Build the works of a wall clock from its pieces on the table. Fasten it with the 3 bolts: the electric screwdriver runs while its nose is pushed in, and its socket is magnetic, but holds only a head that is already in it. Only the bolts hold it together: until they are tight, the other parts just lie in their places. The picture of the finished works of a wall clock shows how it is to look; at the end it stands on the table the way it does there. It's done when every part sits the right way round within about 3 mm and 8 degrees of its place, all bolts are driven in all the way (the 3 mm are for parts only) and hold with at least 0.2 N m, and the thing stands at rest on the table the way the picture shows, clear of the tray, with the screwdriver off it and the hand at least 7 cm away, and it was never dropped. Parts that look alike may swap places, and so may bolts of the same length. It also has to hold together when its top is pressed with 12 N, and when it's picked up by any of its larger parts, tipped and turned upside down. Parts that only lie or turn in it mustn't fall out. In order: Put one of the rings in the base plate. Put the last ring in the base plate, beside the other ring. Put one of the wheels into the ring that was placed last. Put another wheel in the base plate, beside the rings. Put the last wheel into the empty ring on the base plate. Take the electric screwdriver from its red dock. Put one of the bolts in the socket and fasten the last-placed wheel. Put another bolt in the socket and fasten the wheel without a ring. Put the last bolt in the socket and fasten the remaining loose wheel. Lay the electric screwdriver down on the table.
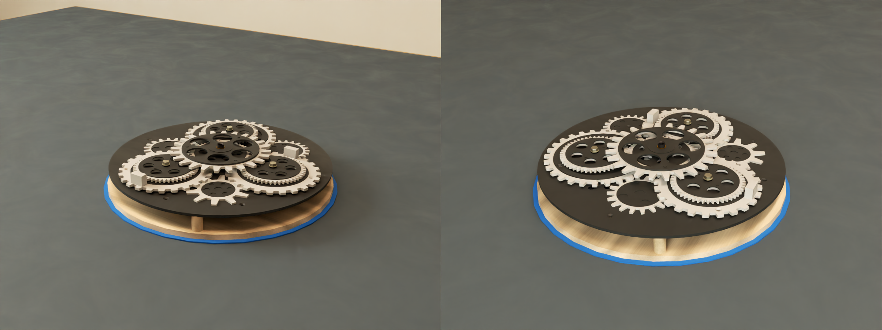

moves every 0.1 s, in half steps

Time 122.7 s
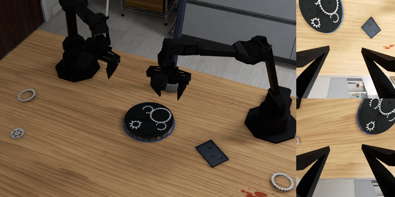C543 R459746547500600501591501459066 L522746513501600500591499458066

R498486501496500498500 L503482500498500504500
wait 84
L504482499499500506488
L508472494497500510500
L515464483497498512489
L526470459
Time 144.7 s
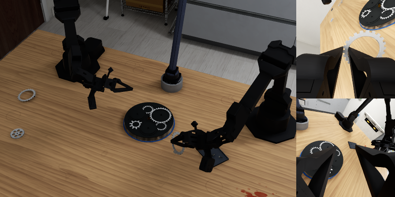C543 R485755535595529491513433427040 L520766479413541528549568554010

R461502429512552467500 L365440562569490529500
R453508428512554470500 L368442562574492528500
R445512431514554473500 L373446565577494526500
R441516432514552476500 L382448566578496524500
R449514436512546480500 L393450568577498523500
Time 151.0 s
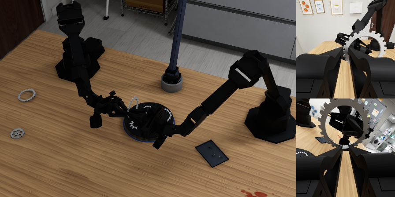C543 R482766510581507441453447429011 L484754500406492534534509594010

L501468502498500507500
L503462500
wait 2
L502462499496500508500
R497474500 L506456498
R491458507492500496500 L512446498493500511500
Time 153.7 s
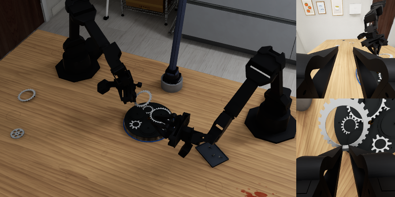C543 R488789557526595517510514402011 L507754490406491534533511594030

R458524464472516555500
R469530471477512539500
R482530481484506525500
R492528486
R495522494
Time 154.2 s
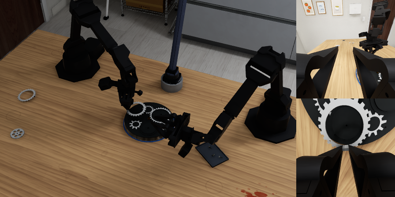C543 R481795552499600503499503400011 L508754490406491534533511594030

hold
hold
R502500499
hold
hold
hold
R502498499
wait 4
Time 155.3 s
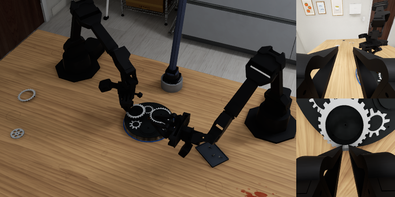C543 R481797552498600503500503400011 L508753490406491534533511594030

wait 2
R503500500
R503504500499502498500
R504510499498502497500
R507514499496502495500
R507516499
R507514499496502495500
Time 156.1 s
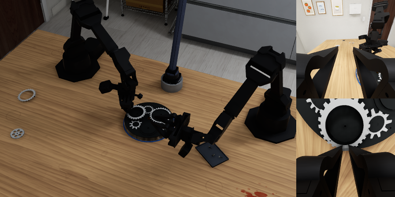C543 R481800552500600502499502400011 L508753490406491534533511594030

R509508498
R513502497
R515496496495500497500
R518490493
R519488492
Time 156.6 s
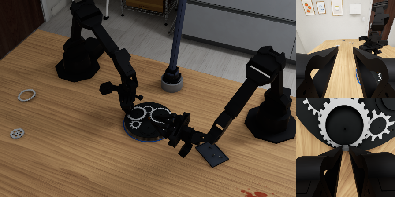C543 R482801551500600501498501400011 L508753490406491534533511594030

R519490492
R518490493497498500500
R516492495497498502500
R516492495498498507500
R516492495499500508500
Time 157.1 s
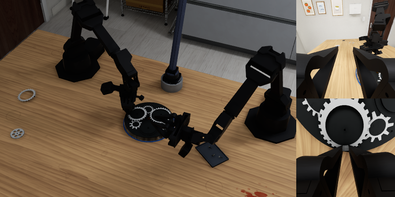C543 R482801551497600501499501400011 L508753490406491534533511594030

R515492496497500510500
R512492496497500510500
R506494495498502507500
R501492492498502504500
R501486492496502501500
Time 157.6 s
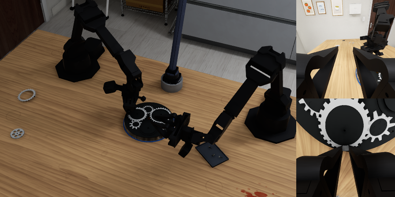C543 R482801551491600502499502400011 L508753490406491534533511594030

R502478493494500499515
R502478493
hold
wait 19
R505470493493500495500
R507458489492500493500
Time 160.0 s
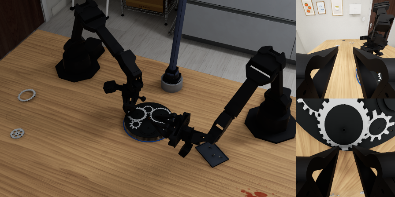C543 R482801551489599501499501400026 L508753490406491534533511594030

R507442489
R505428491489500493512
R500412487
R491400482490498490520
R467406475493494491500
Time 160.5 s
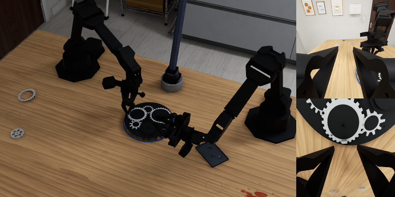C543 R481796551490599501499501400047 L508753490406491534533511594030

R438424467497492493500
R412440460497490493500
R391452454497488493500
R376460453497488493500
R369462454495486491500
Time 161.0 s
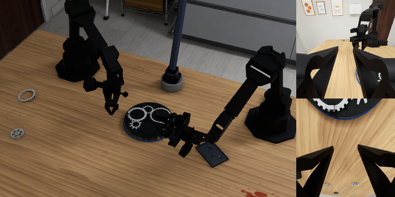C543 R465790544492600503508503400050 L508753490406491534533511594030

R364466461493486491500
R361470470493486491500
R357472481491486492500
R356472490492486493500
R355472498492486493500
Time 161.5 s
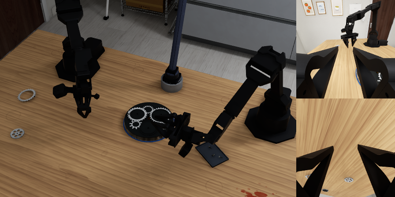C543 R438790540495600503520504402050 L508753490406491534533511594030

R356474505491488495500
R358476514491488495500
R363476520489486496500
R362476529489486496500
R362474536489486496500
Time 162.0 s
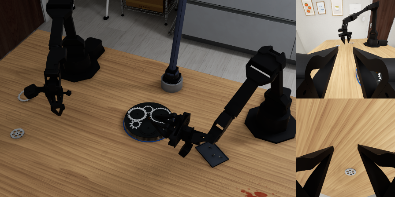C543 R408790544499600502532503405050 L508753490406491534533511594030

R363476543489486496500
R368478552489486499500
R374482560487486500500
R380486570487486500500
R383486581488484502500
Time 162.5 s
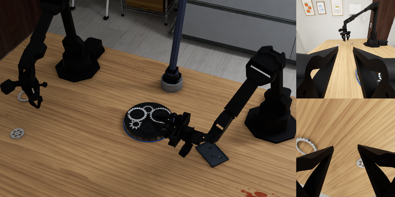C543 R386791554501600500543500410050 L508753490406491534533511594030

R386486591487484503500
R395484599488484504500
R403484603488486504500
R419490600489486506500
R432498595489488506500
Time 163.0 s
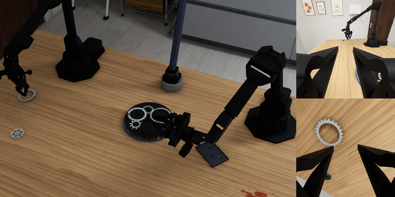C543 R365792575502600496555496417050 L508753490406491534533511594030

R452514577492492506500
R468530556497496502500
R481530533498498501500
R490522516
hold
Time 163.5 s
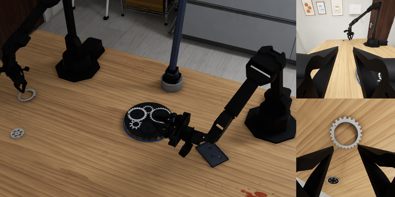C543 R360797584501600495558495419050 L508753490406491534533511594030

R498508501
hold
hold
hold
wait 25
R499500498500500500488
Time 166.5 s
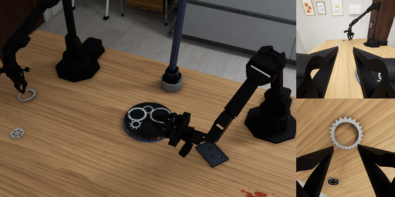C543 R360798584501600495558495419050 L508753490406491534533511594030

R499504506499506498500
R500508513499514496480
R501518530501532492500
R502530544503548485500
R507538553503556482500
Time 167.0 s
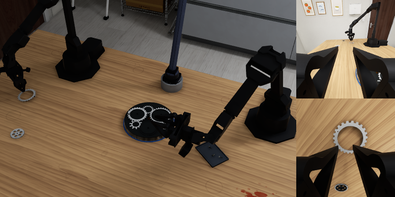C543 R360801589506600496543494410030 L508753490406491534533511594030

R511542552505556481500
R511538540503546485500
R508534527503530490500
R504524515
R501518507 L505462503493500508500
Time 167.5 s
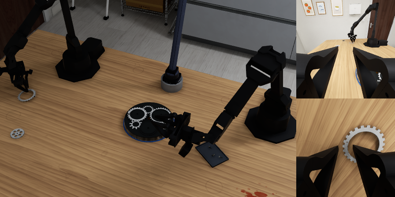C543 R362808595513599496520493402030 L508753490406491534533511594030

R496506501498504501500
R492498496497502505493
R491494495
R492492496498502504482
hold
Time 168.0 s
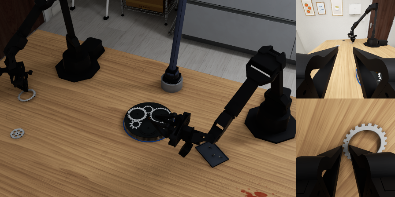C543 R361808595512599495519493402011 L508753490406491534533511594030

R495492497497500502500
hold
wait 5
R492486496
R489478493497500505500
R489464493
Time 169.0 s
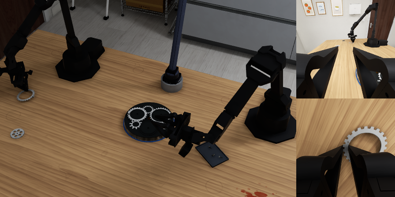C543 R361808595513599495519492402010 L508753490406491534533511594030

R489448493
R489436493
R491432492
R491442492
R489456493
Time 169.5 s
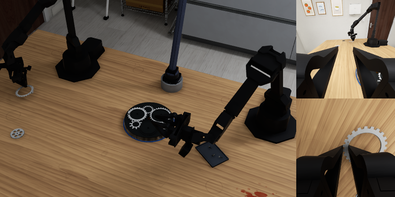C543 R361801595513599495519492402010 L508753490406491534533511594030

hold
hold
R489478493
hold
hold
hold
R489480493495500507500
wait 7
R494484489494498505500 L504464505493500508510
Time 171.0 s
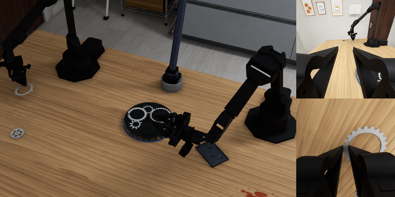C543 R361800595513599495520492402010 L508753490406491534533511594030

R501494482494494499500 L504464505490500510500
R511498463490488497500 L502464509483500511500
R523498436484478492500 L500462510473500514500
R534494409476470489500 L500462513464500519500
R545490387467462488500 L498460514455500521500
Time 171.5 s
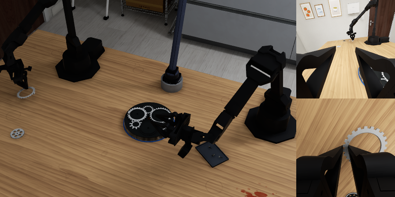C543 R365800588518598490528485405010 L508753491407491534532522592040

R555484377462458487500 L498460514449500523500
R563480373462456487500 L498458514448502524500
R569474371459458487500 L500458516446502525500
R577470372459458487500 L501460517446502525500
R582468375459460487500 L501460517448502524500
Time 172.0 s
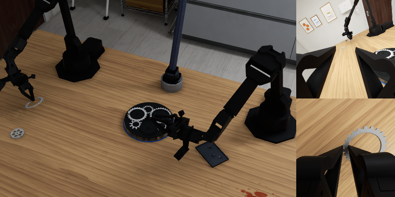C543 R377797565532591473551459424010 L507753493408492537528553580040

R586468377459460487500 L501460517448500524500
R590468382456460487500 L500460516448500524500
R594466384456462487500 L500458516446500525500
R599462387456464487500 L500458516446502525500
R604452394456464487500 L501458514447502527500
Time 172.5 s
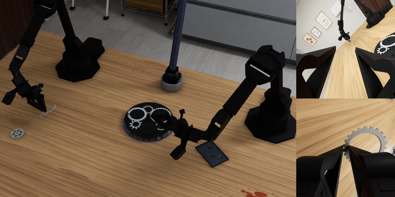C543 R395793543549578460563437455010 L507754495409494540521579558040

R607446400454466488500 L501456514447502527500
R610444404454466488500 L503456513447502527500
R611444409453468486500 L502456516446502528500
R618444414455470485500 L502456516447502530500
R623444420455472485500 L501454517447502530500
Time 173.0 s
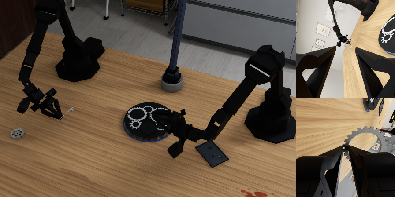C543 R416784526565560453564424490010 L507755497409496542510595529040

R629446428453474486500 L502454516448504528500
R633448435452474485500 L504456517448504528500
R635448438452478485500 L504454517447504530500
R635448441452480485500 L504454517447504530500
R634444444452482485500 L502454519447504530500
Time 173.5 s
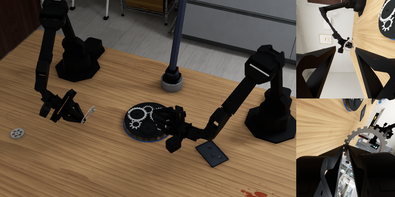C543 R441776514578539451555420525010 L507755499411498545497600498040

R634442450453484483500 L504456517447504530500
R636442458453486483500 L504456517448504531500
R636442465453488483500 L502460516450504530500
R636444471455490482500 L497468515453504527500
R629446476458492482500 L490476516459502522500
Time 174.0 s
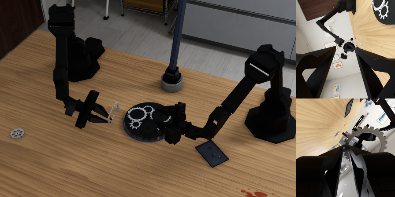C543 R467768507586515451544428554010 L507756501412500547482593468040

R614450483463494483500 L477488519468502518500
R591454489469496487500 L466496522
R562462494478498489500 L454498526
R537470496 L454500526
R517476496491500495500 L459494522
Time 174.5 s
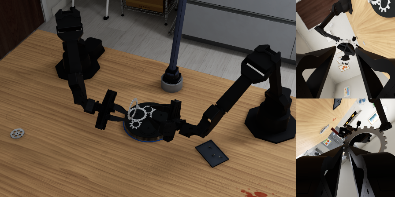C543 R484763505588501452537435566010 L502757506413500549476587456040

L471490515
L481488508
hold
hold
hold
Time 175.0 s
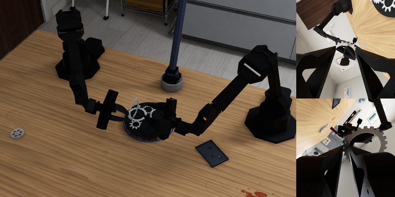C543 R484763505588500452537436567010 L499758508413500549476587456040

hold
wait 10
L492484499500500503486
L488484502
L481484505
L473486511
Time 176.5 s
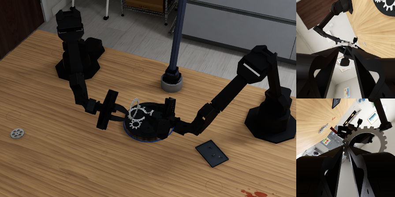C543 R484763505588500452537436567010 L498757508413500549476587456026

L467486513
L468486515
L473486514
L479486509
hold
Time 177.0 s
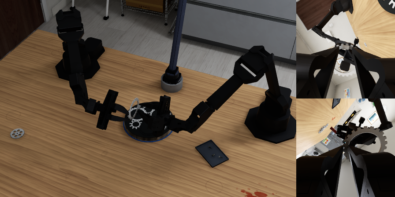C543 R484763505588500452537436567010 L493758511413501549476587456026

L490484500
L492484499498498504480
hold
hold
hold
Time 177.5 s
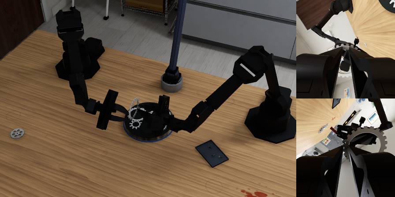C543 R484763505588500452537436567010 L492758512413501549477587456012

L496484498
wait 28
R503476500495500497520
R501468502
R498462504493500498500
R497462502
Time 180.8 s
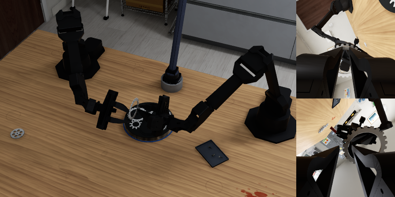C543 R484763505587500451537436567025 L492758511413501549477587456011

R497460502
R497460500492500496500
R494454502 L503476498499500506500
R492446506489500496500 L513458497496500508500
R484440512 L526448500495504509500
R469440519488500497500 L535446505492508506500
R453442527 L536446525488520502500
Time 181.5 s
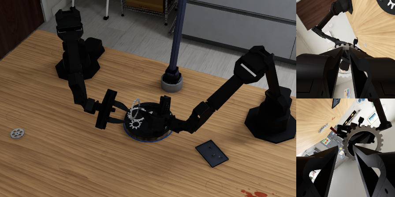C543 R482762505588500452537436567030 L494757511413501550476587456011

R433446535 L531454558483534495500
R418452542489500499508 L523476587479548483500
R409456547490498500500 L521500606473558473500
R408460548495494507516 L523522612468562464500
R412462547503486513500 L530538604462560456500
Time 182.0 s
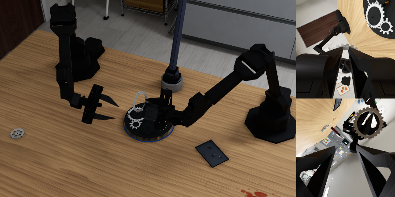C543 R468762512588501453537436568047 L499760526434521572478586454011

R414470543514478524516 L533550589457554452500
R408486535527474537500 L536554568450548450500
R398498523537478550507 L536558545443540451500
R382506512541488557500 L534568524439534452500
R368520505541498562500 L527576504433528454500
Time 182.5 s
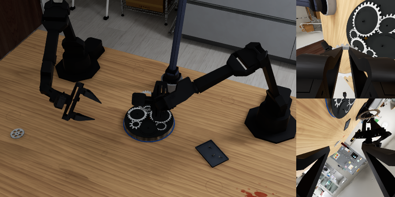C543 R450767518590532470544429555066 L507773539473563573490573433011

R360540501543506560500 L520576487428524458500
R356556502542514559500 L514568473424518463500
R356564502536518555500 L507558461424514469500
R357564504534522552500 L499548457424512476500
R359554503528524552500 L489540455432508482500
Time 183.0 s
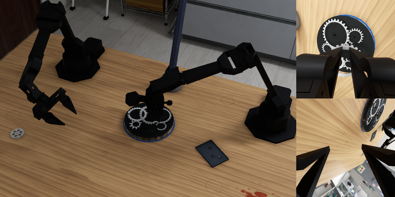C543 R426778520570568479571436531066 L510787535499592539496539408011

R359544503526526551500 L487536462444506488500
R358538501524526550500 L489536473462504494500
R355530501522528549500 L494534487478502497500
R351526506520528548500 L495522494
R348520511517530547500 L499514498
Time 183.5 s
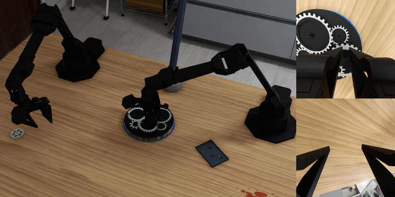C543 R397789522538592487593462503066 L510796529508599509495510401011

R349512516515530547500
R356508515513530546500
R373510514510526541500
R399516511508520532500
R433522510505512522500
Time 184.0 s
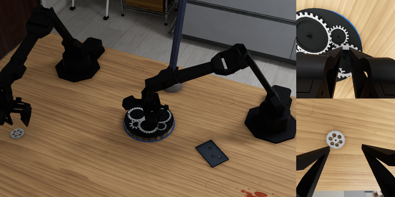C543 R372794527509599494598490482066 L510797529508599509495509401011

R462520507
R483512501499504506500
hold
R494500499
hold
